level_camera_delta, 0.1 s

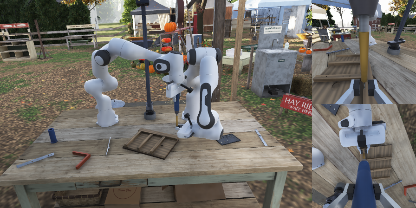R 105 471 1231, 0 100 0, -56 0 -83, 32. L 112 674 1226, -87 6 49, 49 1 87, 14. Camera 798, -2 38 93, 100 5 0

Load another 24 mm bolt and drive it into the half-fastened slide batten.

R500498500500500500468 L500500500
